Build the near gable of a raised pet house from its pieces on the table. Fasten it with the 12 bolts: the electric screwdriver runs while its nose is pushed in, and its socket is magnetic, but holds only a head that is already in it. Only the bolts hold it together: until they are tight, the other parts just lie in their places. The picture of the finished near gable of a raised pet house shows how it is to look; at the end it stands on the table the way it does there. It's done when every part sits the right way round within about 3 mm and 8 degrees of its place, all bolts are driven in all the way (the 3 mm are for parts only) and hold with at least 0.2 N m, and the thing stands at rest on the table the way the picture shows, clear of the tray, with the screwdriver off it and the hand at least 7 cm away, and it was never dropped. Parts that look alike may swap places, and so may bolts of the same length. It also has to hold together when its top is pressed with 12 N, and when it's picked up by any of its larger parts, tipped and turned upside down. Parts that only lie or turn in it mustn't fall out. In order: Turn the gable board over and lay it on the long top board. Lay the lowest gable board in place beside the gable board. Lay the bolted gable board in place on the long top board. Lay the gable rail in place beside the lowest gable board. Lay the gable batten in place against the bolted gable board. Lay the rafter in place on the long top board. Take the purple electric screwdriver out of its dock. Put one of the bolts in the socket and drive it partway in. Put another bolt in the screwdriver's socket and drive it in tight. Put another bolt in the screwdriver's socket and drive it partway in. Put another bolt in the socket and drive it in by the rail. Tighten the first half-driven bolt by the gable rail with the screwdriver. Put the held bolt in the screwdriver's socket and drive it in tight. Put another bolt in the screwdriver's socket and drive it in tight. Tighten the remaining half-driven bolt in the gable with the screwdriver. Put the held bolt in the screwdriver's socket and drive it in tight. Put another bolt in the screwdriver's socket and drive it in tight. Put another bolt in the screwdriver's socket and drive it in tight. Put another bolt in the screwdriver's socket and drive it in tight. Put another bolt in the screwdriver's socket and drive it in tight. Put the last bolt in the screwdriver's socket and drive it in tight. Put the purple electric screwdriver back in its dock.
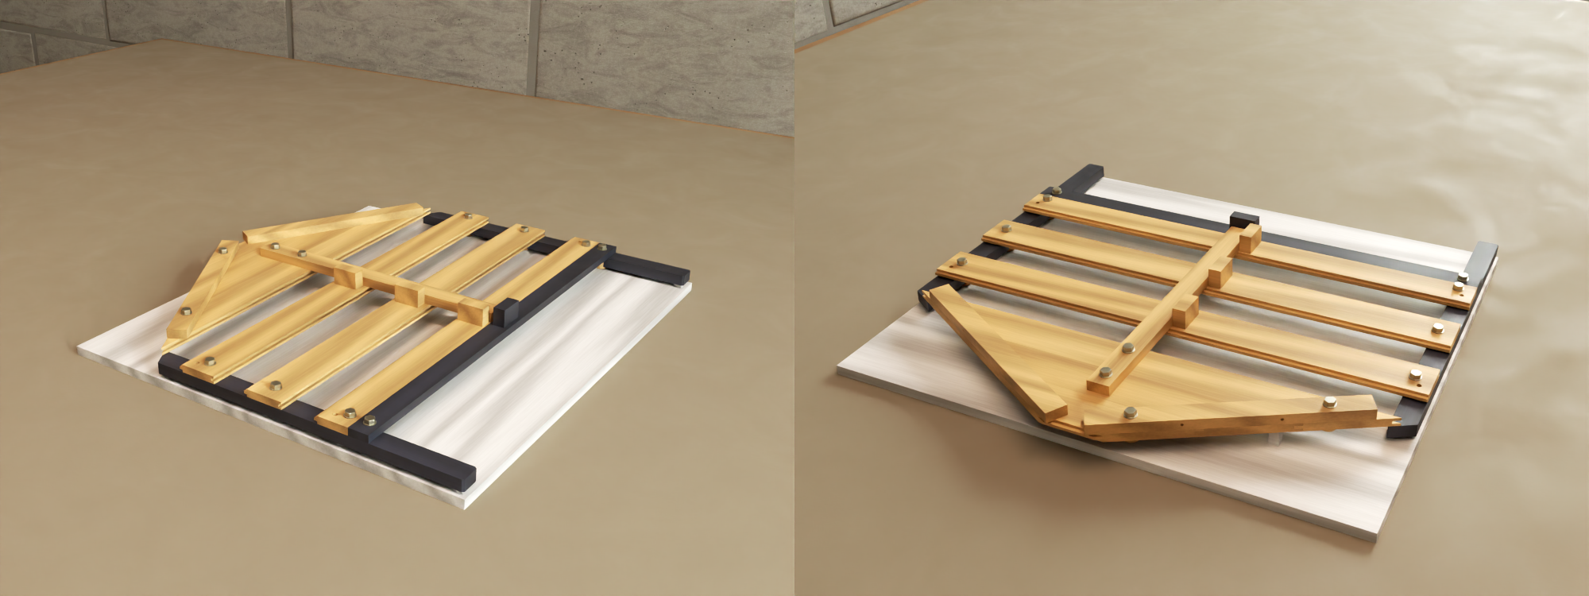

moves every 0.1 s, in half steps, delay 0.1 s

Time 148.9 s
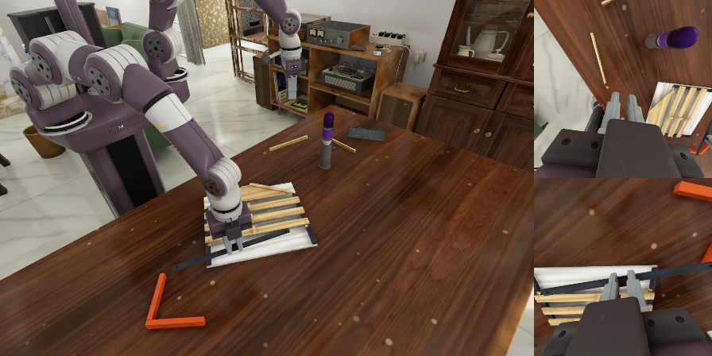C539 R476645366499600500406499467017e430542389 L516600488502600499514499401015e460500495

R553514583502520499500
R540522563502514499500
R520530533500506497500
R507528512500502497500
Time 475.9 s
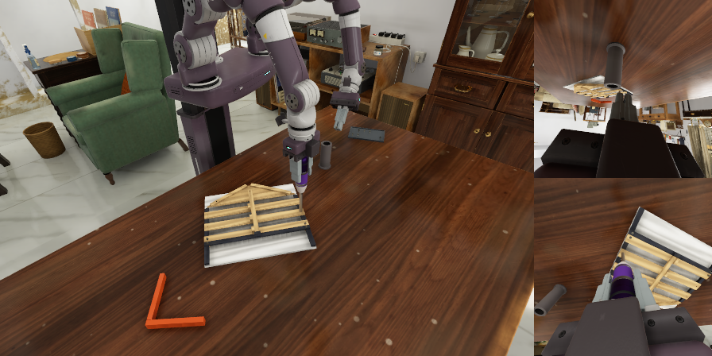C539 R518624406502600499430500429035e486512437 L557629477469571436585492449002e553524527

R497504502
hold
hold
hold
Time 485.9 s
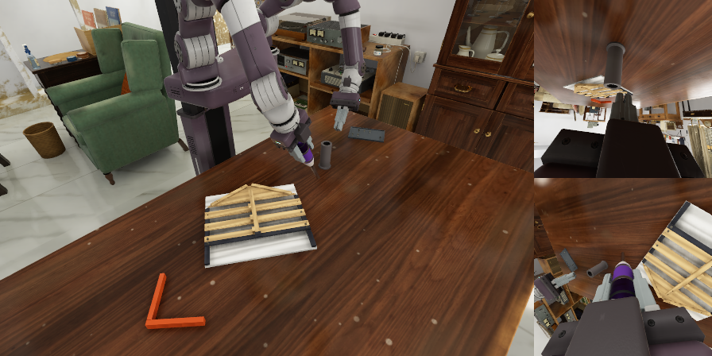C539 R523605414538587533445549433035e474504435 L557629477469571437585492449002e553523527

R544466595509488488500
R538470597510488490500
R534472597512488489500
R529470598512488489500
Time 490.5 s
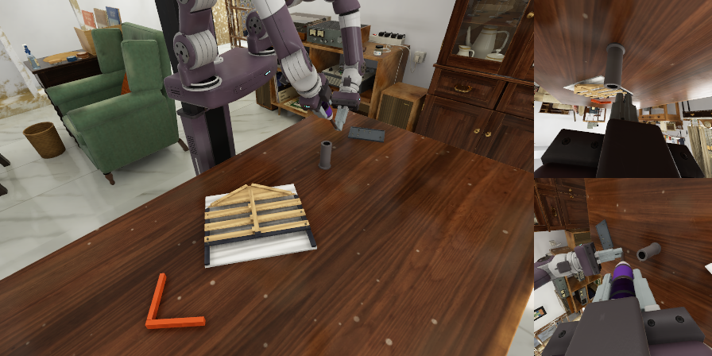C539 R541599457543575550464565433035e481500452 L557629477469571437585492449002e553523527

R500498507
R502498506
R500498507
hold
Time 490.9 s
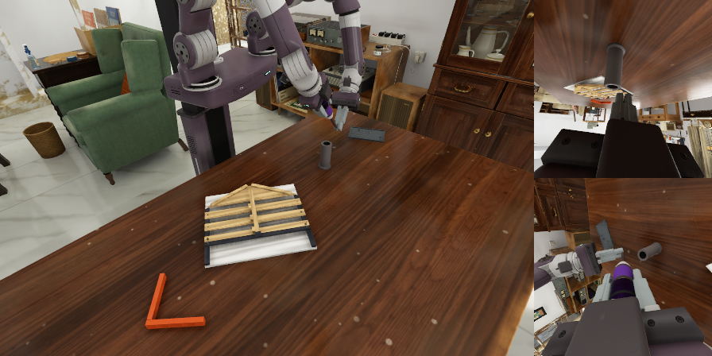C539 R541598458542575550464565433035e481500453 L557629477469571437585492449002e553523527

R500502510
R503506510
R502508509
R500506507
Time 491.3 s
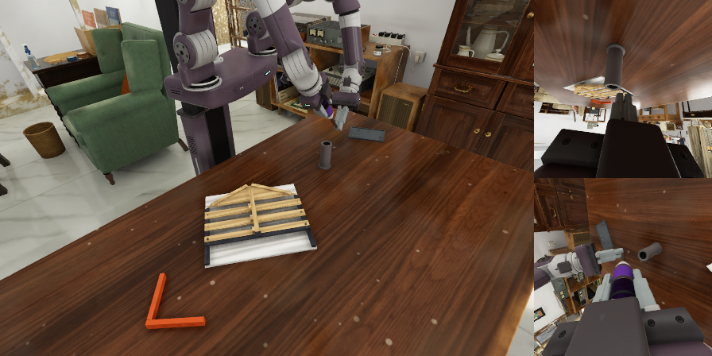C539 R541599458543576550464565433035e482500453 L557629478469571437585492449002e553523527

hold
R496500505503498500500
R496496501
R497494500
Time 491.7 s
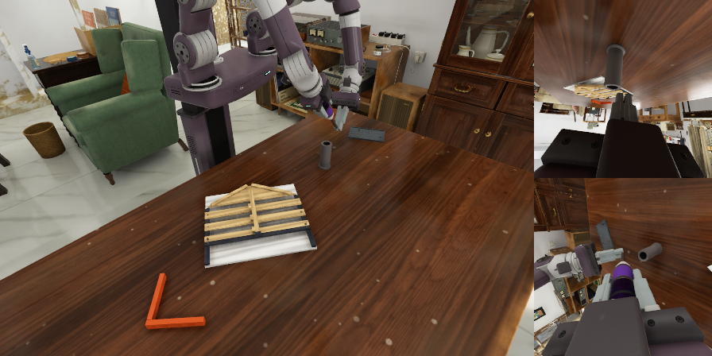C539 R541599458543575550465565433035e482500453 L557629478469571437585492448002e553523527

R498496501
hold
hold
hold
hold
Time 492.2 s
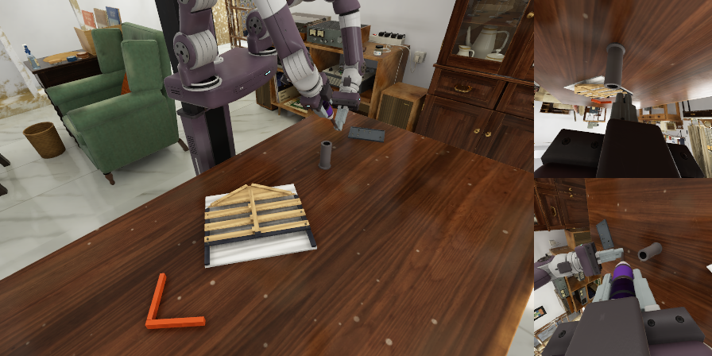C539 R541599458542575551465565433035e482500452 L557629477469571437585492448001e553523527

hold
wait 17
L497496500500500500514
L497498500500500500513
hold
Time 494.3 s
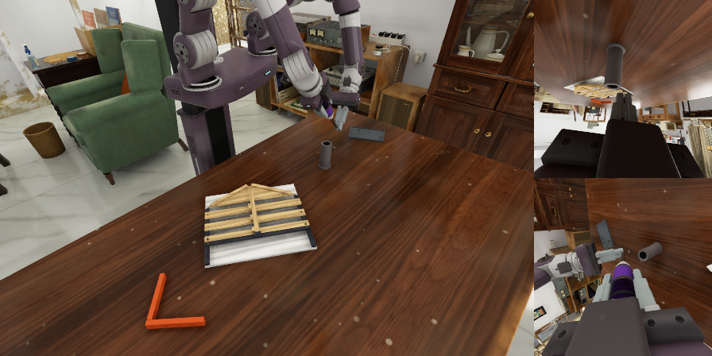C539 R541599458542575551465565433035e482500452 L557628477469571437585492449015e553523527

R498498501
hold
hold
hold
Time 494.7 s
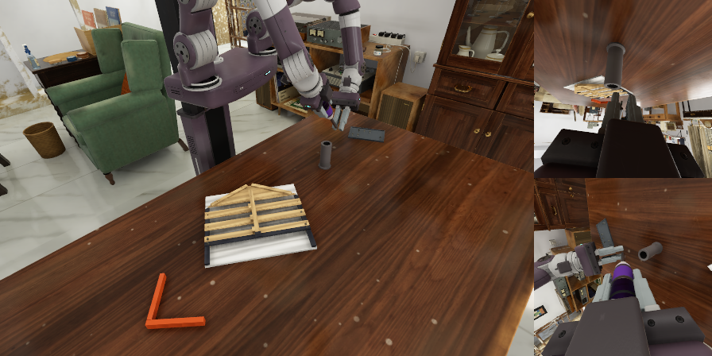C539 R541599458542575551465565433035e482500452 L557629477469571437585492448014e553523527

R492486493 L503502508503500498500
R482470483 L512510519507500492500
R477470470496504501500 L515512524508506487500
R477486460489506506500 L513508520504512482500
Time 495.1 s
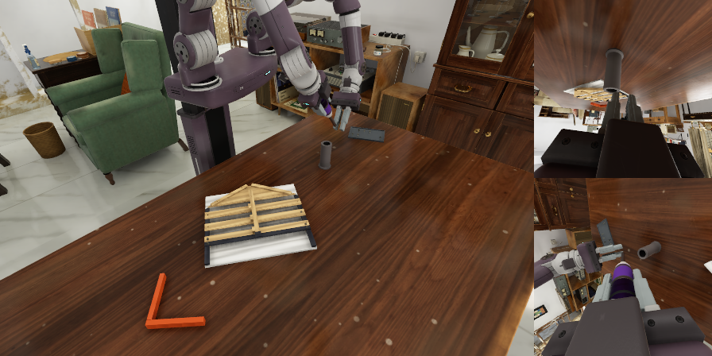C539 R538595454542576550464565433035e479498452 L559630480471575440584489447014e553523528

R478504451480508510500 L516508518499522473500
R476518443475512514500 L523510520495534464500
R473524438473514518500 L525512523494542459500
R470524437473512521500 L525512523496544458500
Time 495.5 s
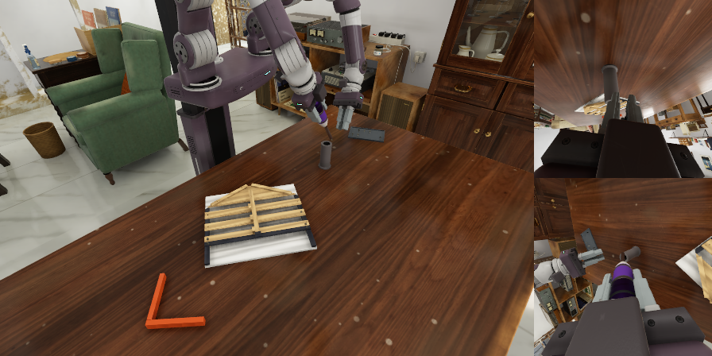C539 R533599442537587533452549427034e477496452 L564633484477579444564469430014e553523530

R467526437473510523500 L525512526497546457500
R463524438473510523500 L525512526497548457500
R460520440474508525500 L523514527499550458500
R458520441477508525500 L523514527501550462500
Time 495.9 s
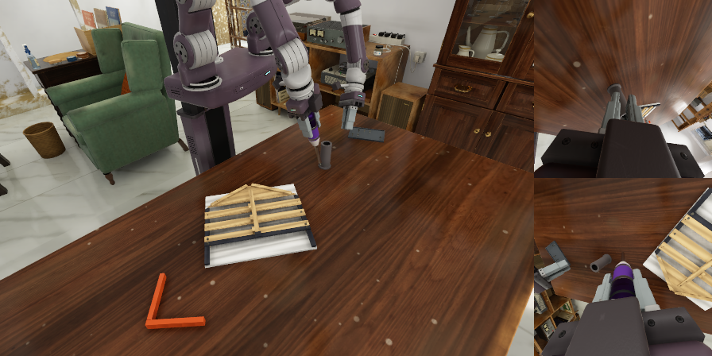C539 R526604429522596514441525423034e478496450 L569636490483584449523453415014e554524532

R456526443478506527500 L523514530501550462500
R454534449481506527500 L523512530502552463500
R462538463486504521500 L523510530503554465500
R478538481491502512500 L523510530503554468500
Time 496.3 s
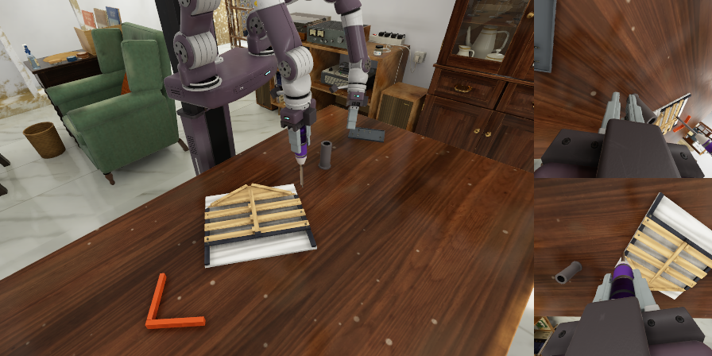C539 R517612419504600501435503424035e481499447 L575639496488589456476454414014e554525534

R492530493496500505500 L521512531504554469500
R497516500 L520514533504554469500
R497504500 L520514533505556471500
L520514533507558472500
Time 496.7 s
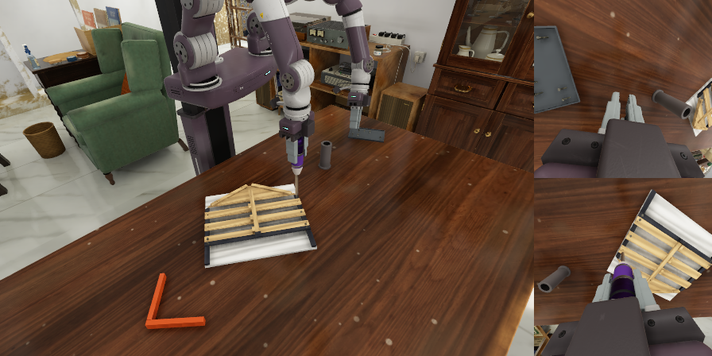C539 R516617418502600499435501424035e483502445 L580642502491592463434467433014e555527536

R498498501 L520512533508558474500
L520512533506558475500
L517510532507558477500
L515510534509560478500
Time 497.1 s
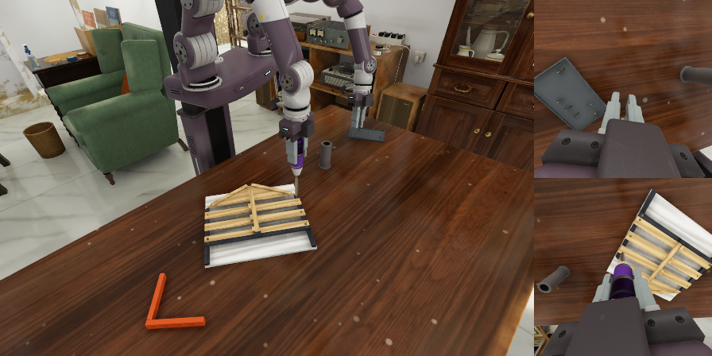C539 R516617418502600499435501424035e484503445 L585645509494595471407484467014e556529538

L514512535508560481500
L515512536508560484500
L514516535509560486500
L514522532508558487500
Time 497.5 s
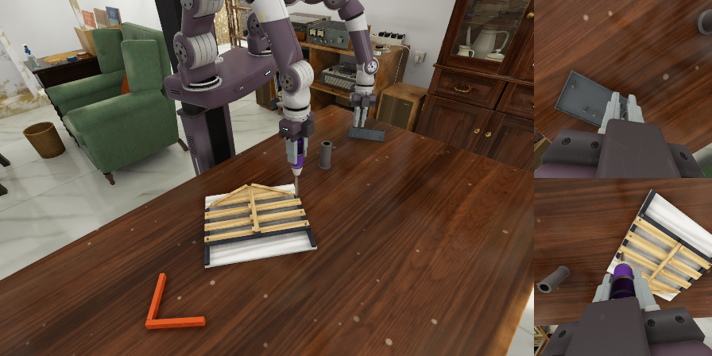C539 R516617418502600499435501424035e484503445 L588648516494598479401497512014e558532539

L509530526506546491500
L502536516504524495500
L499530508502510496500
L498518504
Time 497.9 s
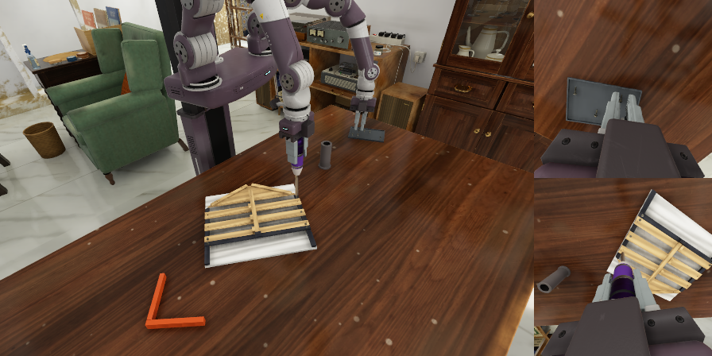C539 R516617418502600499435501424035e484503445 L590655520494598483406500535014e560538540

L500506500
L497502500500500500500
L498500501
hold
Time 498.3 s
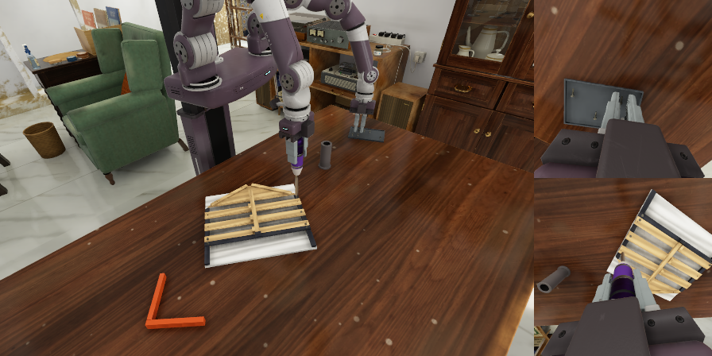C539 R516617418502600499435501424035e484503445 L590657520494598483406501535014e560539540

L500498500
hold
hold
hold
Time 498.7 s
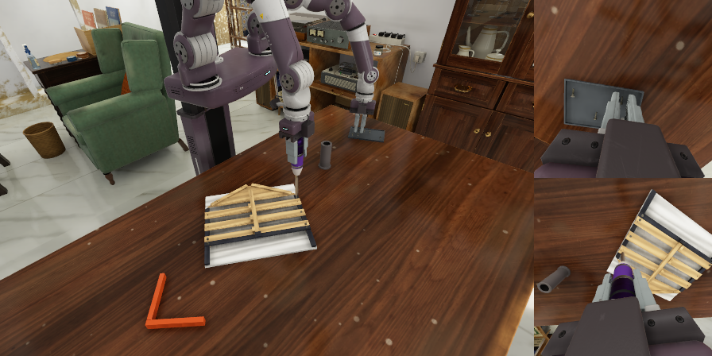C539 R516617418502600499435501424035e484503445 L590657520494598483406501535014e560540540

hold
hold
hold
hold
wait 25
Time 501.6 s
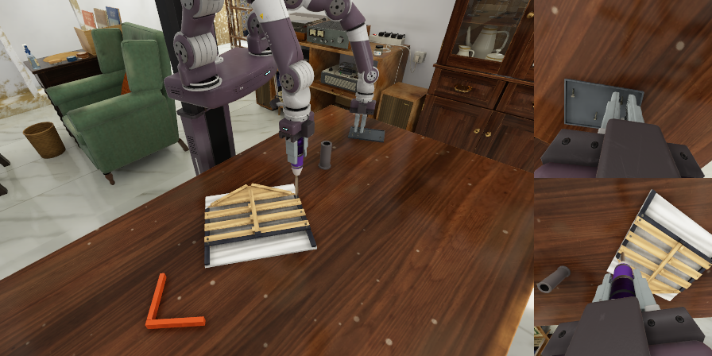C539 R516617418502600499435501424035e484503445 L590657520494598483406501535014e560540540

hold
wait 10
R499498498
R502500496
R503502498
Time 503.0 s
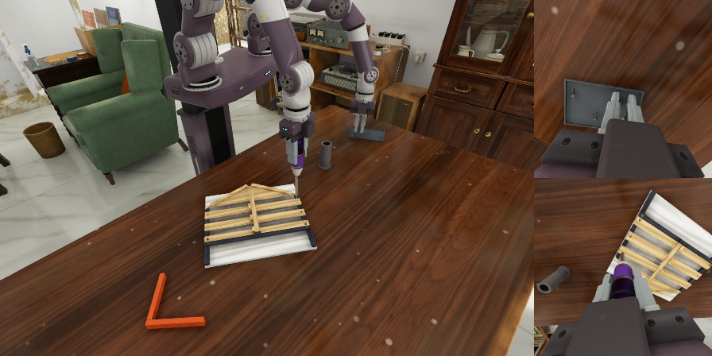C539 R516617417502600499435501424035e484503444 L590657520495598483406501535014e560540540

R500504500
R498504501
hold
R497498502
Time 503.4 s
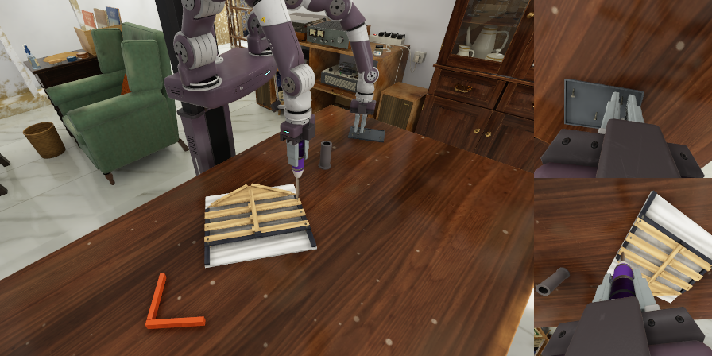C539 R517619417502600499435501424035e485504444 L590657520494598483406501535014e560540540

R497498502
R498500501
hold
hold
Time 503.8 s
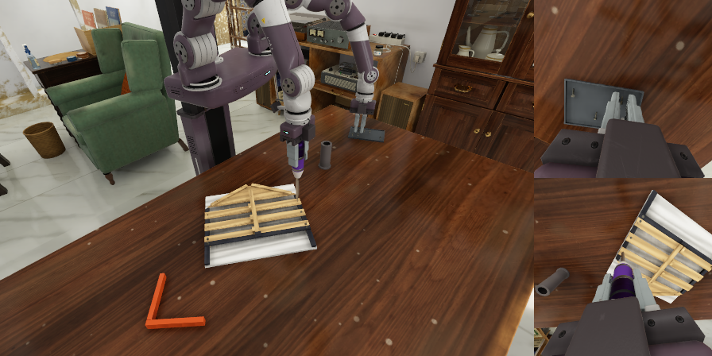C539 R517619417502600499435501424035e485505444 L590657520494598483406501535014e560540540

hold
R497498502
R497500502
hold
hold
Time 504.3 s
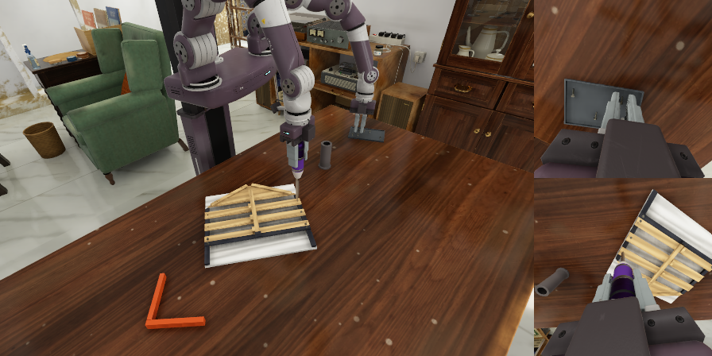C539 R516620417502600499435501424035e485505444 L590657520495598483406501535014e560540540

R500498500
hold
R498500501
R497500500
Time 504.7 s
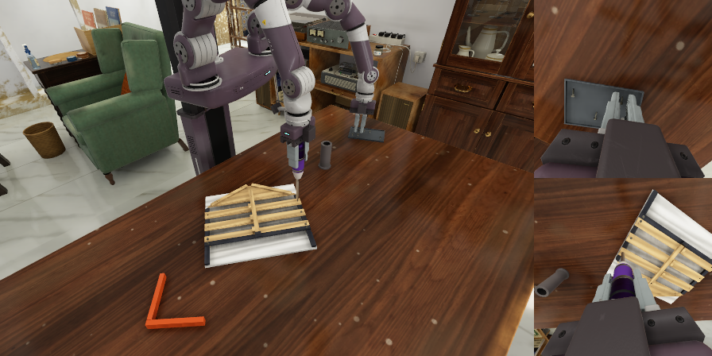C539 R517620417502600499435501424035e485505443 L590657520494598483406501535014e560540540

R497500500
R498500501
R497500502
R497500502
